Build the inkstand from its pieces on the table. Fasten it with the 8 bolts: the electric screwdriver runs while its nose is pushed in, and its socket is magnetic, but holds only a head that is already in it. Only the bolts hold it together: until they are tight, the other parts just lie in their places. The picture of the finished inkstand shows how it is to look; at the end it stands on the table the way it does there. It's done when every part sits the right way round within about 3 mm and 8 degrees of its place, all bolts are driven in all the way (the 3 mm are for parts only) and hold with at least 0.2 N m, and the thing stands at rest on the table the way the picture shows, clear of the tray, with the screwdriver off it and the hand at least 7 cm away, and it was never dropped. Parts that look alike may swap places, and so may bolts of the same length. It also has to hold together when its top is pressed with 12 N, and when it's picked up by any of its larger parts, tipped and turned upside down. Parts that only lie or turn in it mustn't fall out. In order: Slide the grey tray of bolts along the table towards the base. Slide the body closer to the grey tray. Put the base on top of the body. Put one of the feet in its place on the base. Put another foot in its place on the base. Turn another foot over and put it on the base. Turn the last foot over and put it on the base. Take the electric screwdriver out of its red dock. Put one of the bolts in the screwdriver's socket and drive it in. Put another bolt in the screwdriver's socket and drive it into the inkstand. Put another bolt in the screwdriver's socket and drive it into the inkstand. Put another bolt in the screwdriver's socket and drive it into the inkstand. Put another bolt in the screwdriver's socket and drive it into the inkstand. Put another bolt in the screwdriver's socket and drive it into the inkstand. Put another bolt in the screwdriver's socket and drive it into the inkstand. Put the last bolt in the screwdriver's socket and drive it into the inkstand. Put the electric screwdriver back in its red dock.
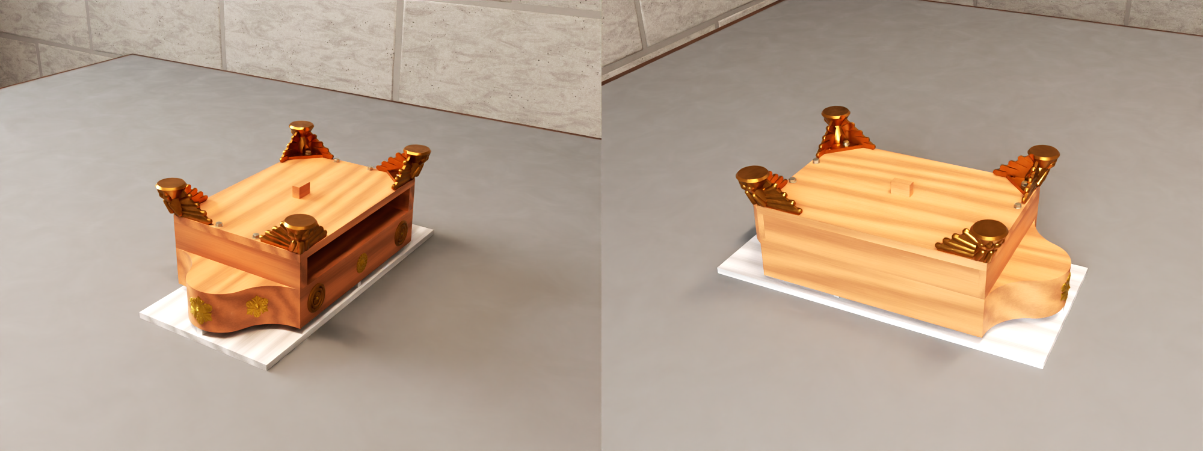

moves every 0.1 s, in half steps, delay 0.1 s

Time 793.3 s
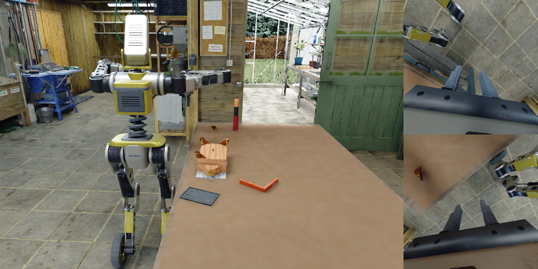C519 R475608716500600500453500412041e533552672 L415608710499600500461500592042e344542712

B503500499
R502498494 L504498498 B499500494
R508500493500502500500 L508500497500502500500 B499500488
R513500491500506500500 L512500499500504500500 B500500482
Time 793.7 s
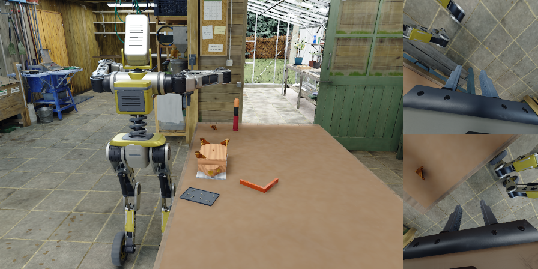C519 R476608716500600500452500412041e534552674 L417608712499600500463499593042e345542715

R515500489500506500500 L514500499500506500500 B501500477
R515500489500504500500 L516500499500506500500 B502500471
R515500489500504500500 L516500499500506500500 B502500465
R515500487500506500500 L516500499 B501500460
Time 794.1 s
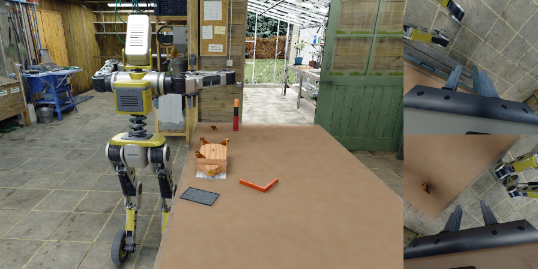C519 R486608709500600500442500418041e539552663 L426608711499600500474499597042e354542720

R515500485500506500500 L514500497500504500500 B501500455
R513500485500504500500 L514500495500506500500 B501500450
R513500487500504500500 L514500497500506500500 B501500445
R511500487500504500500 L514500495500504500500 B501500441
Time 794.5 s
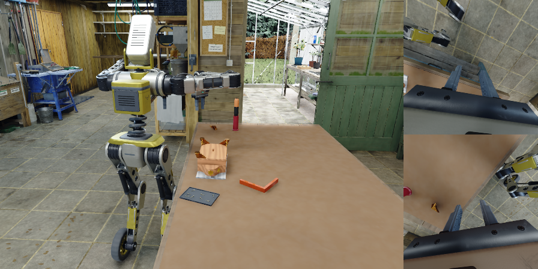C519 R499608695500600500429500430041e543553641 L441608708499600500492500600042e371543727

R509500487500506500500 L512500495500504500500 B501500437
R507500487 L510500495500504500500 B501500433
R507500487500504500500 L510500495500504500500 B502500429
R507500487 L510500493 B502500426
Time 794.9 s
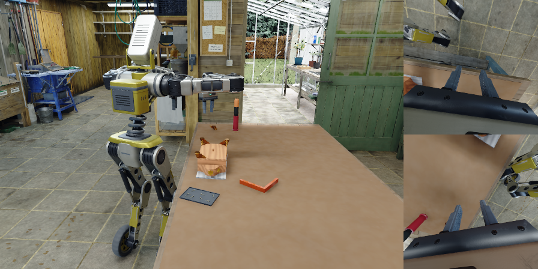C519 R512608675500600500415500448041e544553613 L458608700499600500514500599042e393543733

R505500490500504500500 L508500493500504500500 B502500423
R503500490 L506500496 B501500421
R503500490500502500500 L506500496 B501500418
R501500490 L504500496502502500500 B502500417
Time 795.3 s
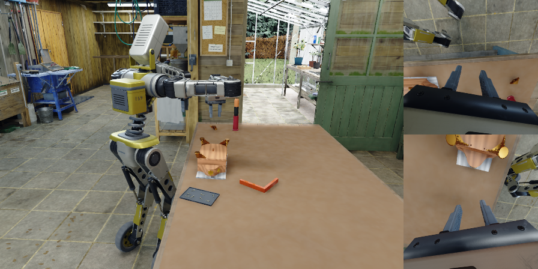C519 R521608648500600500404500472041e536553581 L476608687499600501539500592042e420543735

R501500492500502500500 L504500496 B502500416
R502500496 L504500498500502500500 B502500415
R500500496 L502500496 B502499414
B502499414
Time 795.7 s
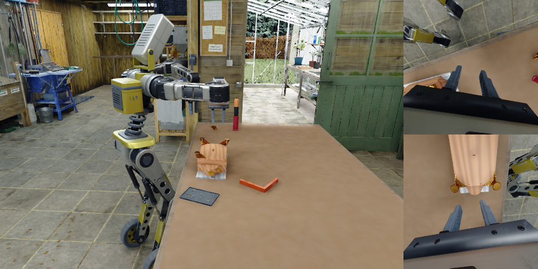C519 R523608620500600500400500498041e520554551 L490608669499600501562499578042e448543729

R500500498 B502500414
B501500415
R500500502 L498500502 B501500416
R500500504 L498500502 B502500418
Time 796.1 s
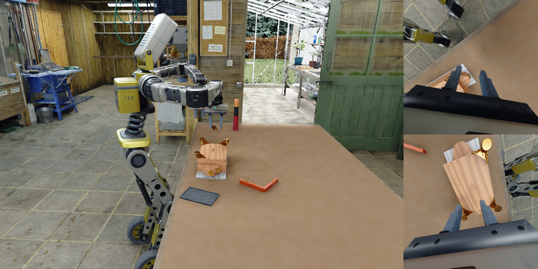C519 R517608592501600500403500524041e496554526 L498608648500600501580499560042e473543718

R502500506 L500500504 B502500420
R503500508 L500500506500498500500 B502500422
R502500506500498502500 L498500506 B501500425
R504500506 L498500506500498500500 B501500428
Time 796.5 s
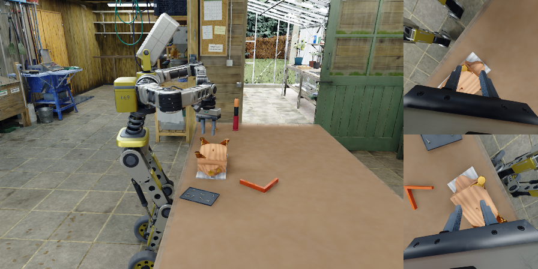C519 R505608568500600500412500548041e464554508 L500608627500600502593499537042e497543698

R505500508500496500500 L501500508498496500500 B502500431
R507500510 L503500508 B502500435
R509500509500496500500 L503500510500498500500 B501500439
R509500509 L501500510500496498500 B501500443
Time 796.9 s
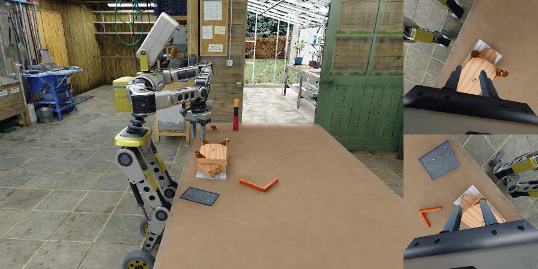C519 R495608555500600500421500561041e447554503 L500608614500600501598500522042e507543686

R509500509500496500500 L501498512500496498500 B501500448
R511500511 L503500512500496500500 B501500453
R513500511500496500500 L505500512500496500500 B501500458
R513498511500496500500 L503500512500496500500 B501500463
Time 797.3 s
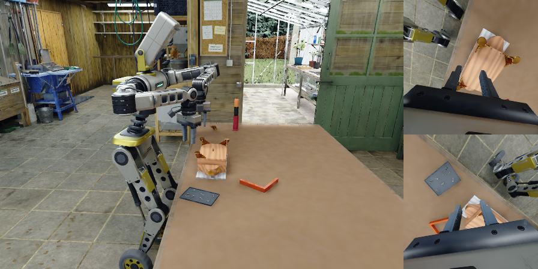C519 R485608545500600500430500571041e430553500 L497608604501600501600499510042e515543673

R515498511500494500500 L505500514500496500500 B501500469
R515500511 L505500514500494500500 B500500474
R515500511500496500500 L505500514500494500500 B500500480
R515500511500494500500 L505500514500494500500 B500500486
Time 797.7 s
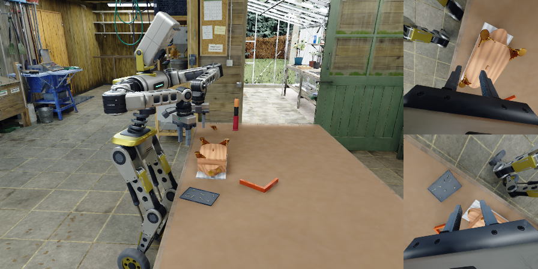C519 R481608542500600500434500575041e422553500 L496608599501600501600499504042e520543666

R517500513500494500500 L507500516500496500500 B501500492
R517500513500494500500 L507500516500496500500e501492514
R515500511 L505500514500494500500
R511500507498496500500 L503500510
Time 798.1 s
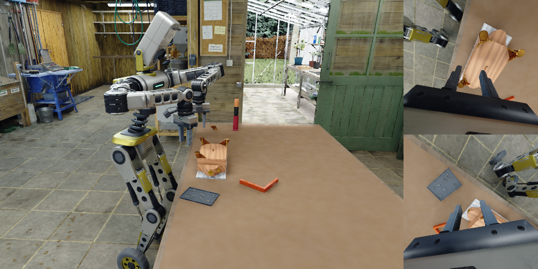C519 R483608543500600500432500573041e424552501 L497608601501600501600499507042e522542667

R506500504
R502500502
L500500500
R500500500
hold
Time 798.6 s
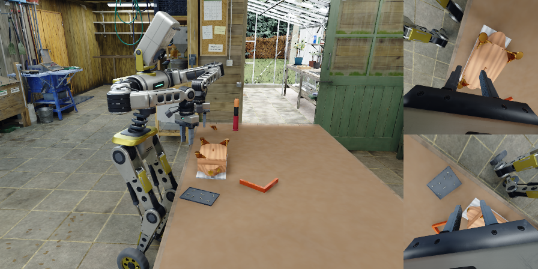C519 R484608544500600500431500572041e426552501 L497608602501600501600499507042e522542668

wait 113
L503502512500502500500
L506506528500504500500
L510512553500506500500
L516518577500510500500
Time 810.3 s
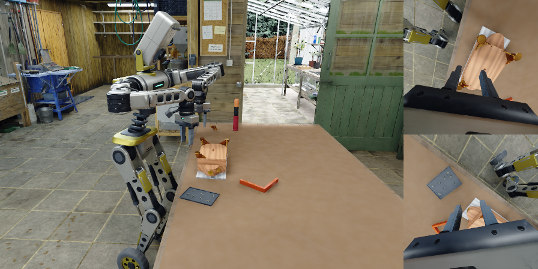C519 R484608544500600500431500572041e426552501 L498609604501600501600499506042e522542671

L519522593500514500500
L520524601500514500500
L522524603500514500500e478512612
L522524603500514500500
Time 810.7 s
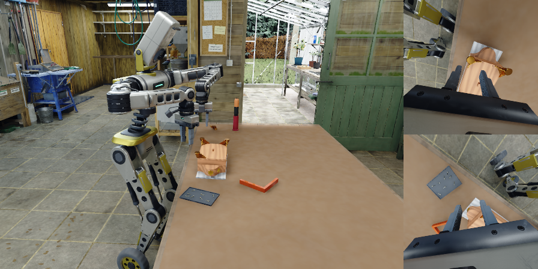C519 R484608544500600500431500572041e426552501 L501613623501600500600499497042e522546691

L522522603502514500500
L522524603502514500500
L522524603502514500500
L520524603500514500500
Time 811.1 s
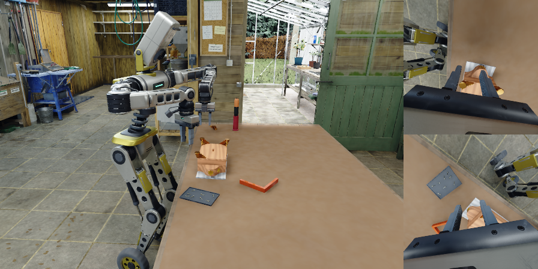C519 R484608544500600500431500572041e426552501 L506618646501600500599499486042e513550716

L520524603500514500500
L522524603502514500500
L524524603502514500500
L522524603500516500500
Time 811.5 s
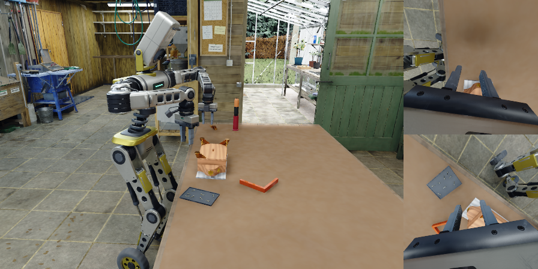C519 R484608544500600500431500572041e426552501 L511624668501600500597499476042e494555737

L522526603500516500500
L522526603502514500500
L522524603502514500500
L522522603500514500500e431514519
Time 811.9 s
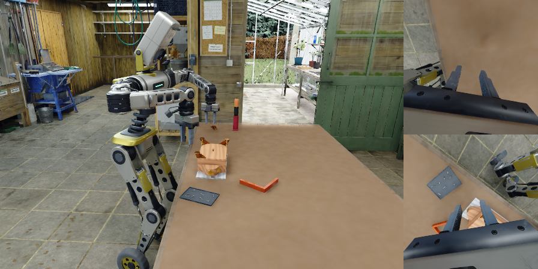C519 R484608544500600500431500572041e426552501 L516630693500600500593500464042e470559749

L522522605500514500500
L522524605502516500500
L522524603502516500500e466504505
L522524601500514500500
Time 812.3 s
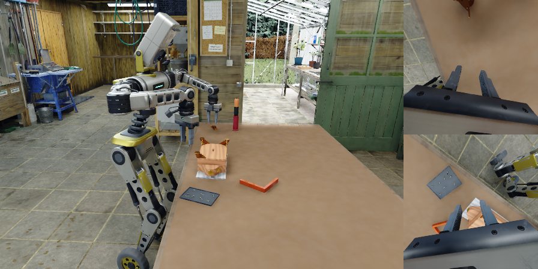C519 R484608544500600500431500572041e426553501 L520635716500600500589500454042e460561751

L522522601500514500500
L522522601500514500500
L521520593500514498500e502504500
L516520581502512498500
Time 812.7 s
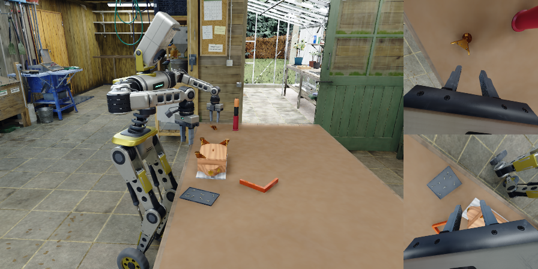C519 R484608544500600500431500572041e426553501 L524639735499600499584500446042e458560751

L513516561502510500500
L509510539
L506506522
hold
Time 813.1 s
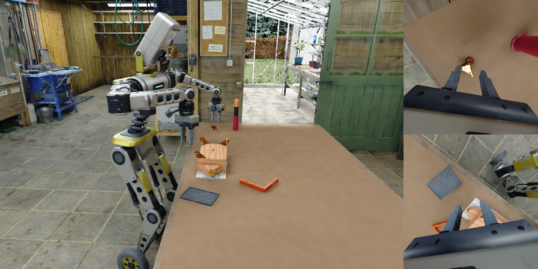C519 R484608544500600500431500572041e426553501 L527643749500600499580500441042e460561751

hold
L500498500500502500500
hold
L500500500
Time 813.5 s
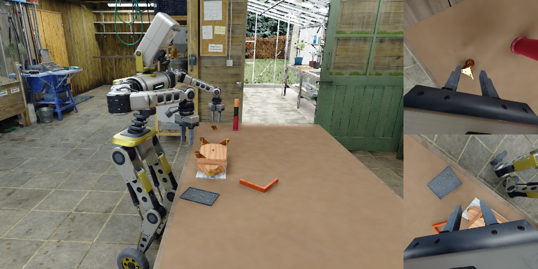C519 R484608544500600500431500572041e426553501 L527643750500600499580500440042e461561751

hold
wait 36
L500506500
L500520502
L498534502
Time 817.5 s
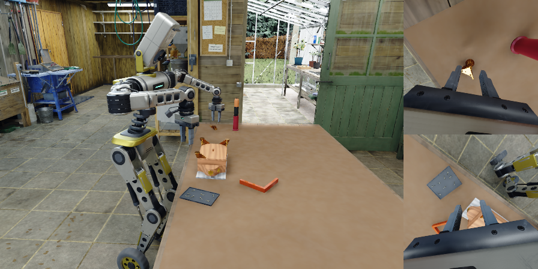C519 R484608544500600500431500572041e426553501 L527643750500600499580500440042e461561751

L498546500502500498500
L500550500
L500546502
L500538500
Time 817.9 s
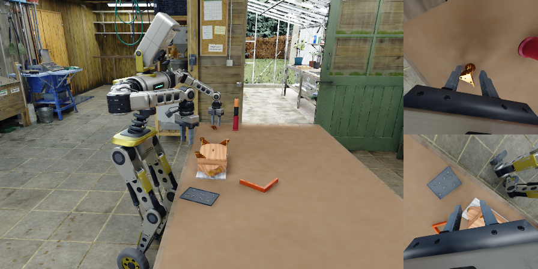C519 R484608544500600500431500572041e426553501 L527652750500600500580500440042e465561750

L498530500
L498520502
L500510502
hold
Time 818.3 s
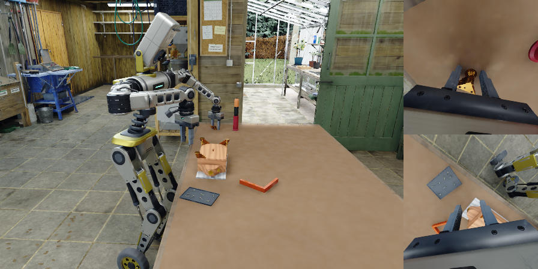C519 R484608544500600500431500572041e426553501 L527659750500600500580500440042e469561749

hold
L502502500500500500460
L502502500500500500460
L500504500500500500472
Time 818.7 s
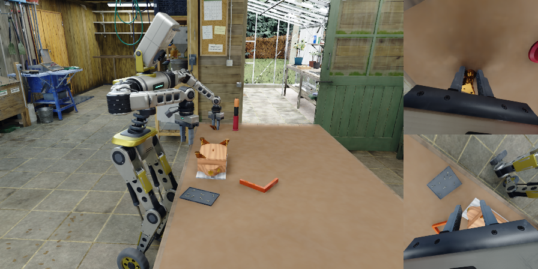C519 R484608544500600500431500572041e426553501 L527659750500600500580500440027e470561749

hold
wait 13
R502498506504500498500 L500492500
R507496514508502495500 L500474500
R512492525515504489500 L501452492500500496500
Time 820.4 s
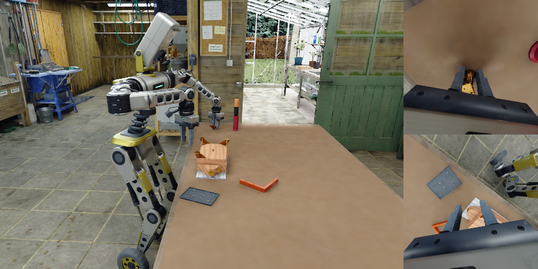C519 R484608544501600501431500572041e425553501 L527659750500600500580500440027e469561749

R517490537523506484500 L503438482499500490500
R524488548531506480500 L505442458500500478500
R529484560538508475500 L509450429499500462500
R533480568542510471500 L511454407496500450500
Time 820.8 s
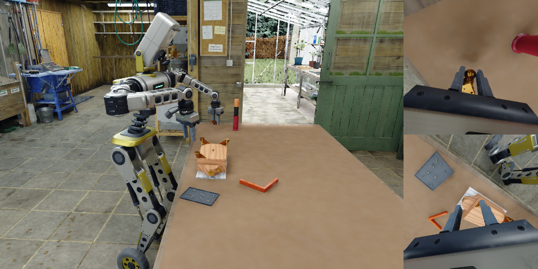C519 R488606552511598516433495574041e423555500 L528647746509600500580493440027e459560751

R533478570544510471500 L512454397494502446500
R533478568544510471500 L512456395488506449500e440512499
R533478568546510468500e478516498 L510456397484510453500
R533474568546510468500 L507462411483510461500e455526493
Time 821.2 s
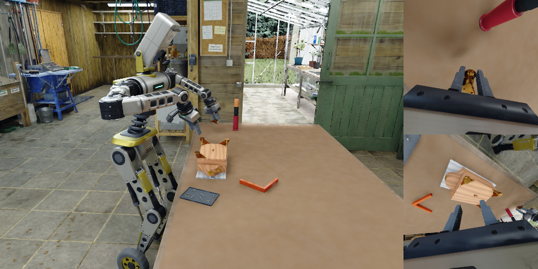C519 R495601566533584544437485576041e418559500 L530638725545589496570462440027e444560752

R533470566544510469500e492514501 L505468429484510471500
R533476564544510469500 L504480452487508481500
R533476564546510470500 L502490470491506489500
R531472560544510471500 L503486466489506489500
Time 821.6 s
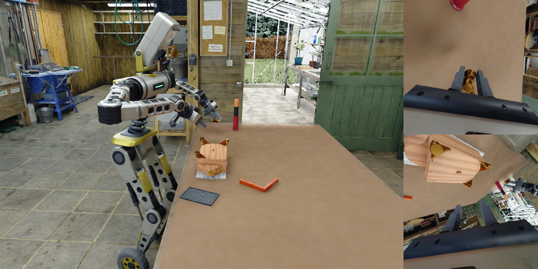C519 R502596580553556564438475574041e417563500 L532631709564575483555441441027e437565751

R526474556540508473500 L503482454485510485500
R522476552538506475500 L503472436480516479500
R522478549534506475500 L502462414472524474500e496514496
R521480543531508480500 L501458404468528474500
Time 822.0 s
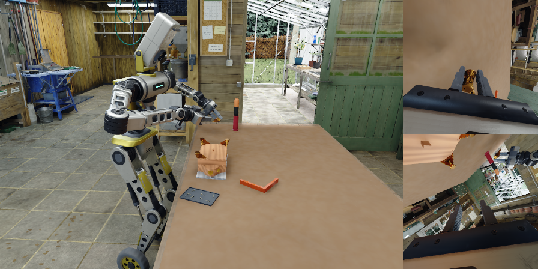C519 R508590593565523572436465569041e421574502 L532627699570565470543429444027e435567750

R523486534523508484500 L499462412470528480500
R524492528515506489500 L497470430475524488500
R524496526 L498480452481518493500
R522498522 L499486464488514495500
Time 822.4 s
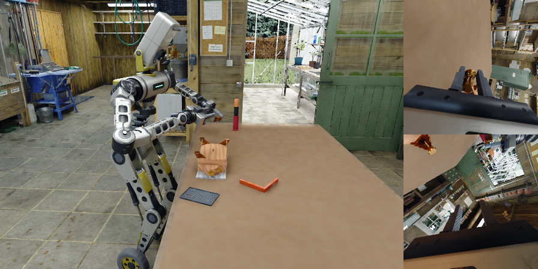C519 R513587601570502571435461565041e423595511 L532619681570545445521413455027e440566751

R517500517500500500500 L499484462488516495500
R511500511 L498476446482524495500
L494466420472536498500
L490456398466548501500
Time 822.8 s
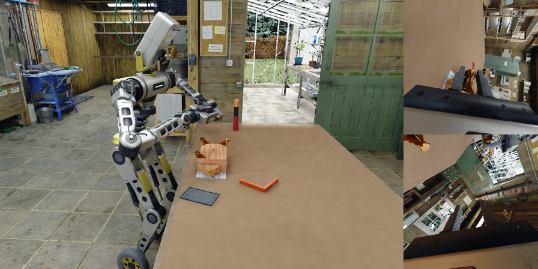C519 R517587605570501571435461565041e428600515 L532614669560534428510407465027e457558752

L487454387466558507500
L483454385469562512500
L480454389473566518500
L480452395480568522500
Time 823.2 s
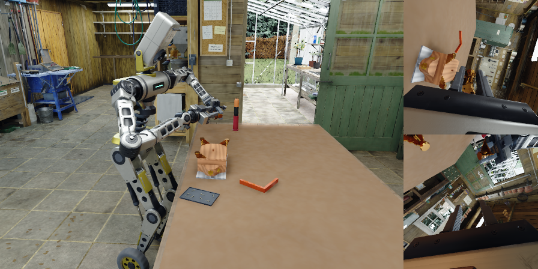C519 R517587605571501571435461565041e428600515 L529605648528517405505401484027e475558747

L480456399488570525500
L481458403496570528500e618520409
L483460409502570530500
L484464419506564528500
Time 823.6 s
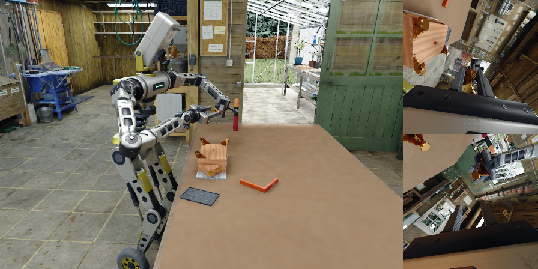C519 R517587605571501571435461565041e428600515 L525595624468506406518403487027e505565726

L485470433506554524500
R500500502 L488474449503542520500
L493482466503530514500
L497488480501518508500
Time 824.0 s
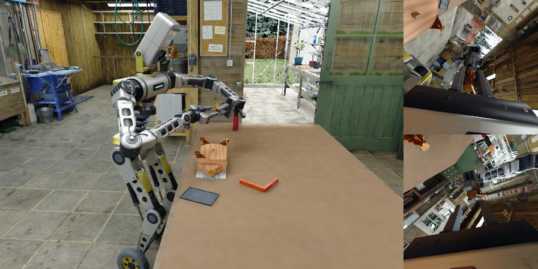C519 R517587605570501571435461565041e428600516 L522588610434501425527407475027e518566705

L497494490500508504500
hold
hold
hold
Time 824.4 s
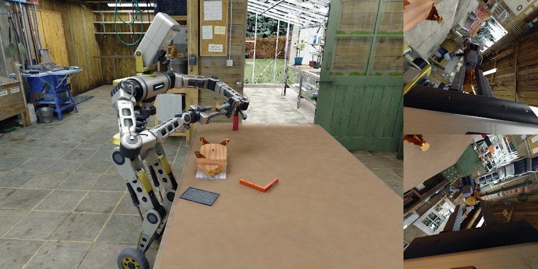C519 R517587605570501571435461565041e428600516 L522587608430500429528408473027e519566703

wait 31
R504500506502500500500
R511502513506500498500
R517502519506500498500
R517502519
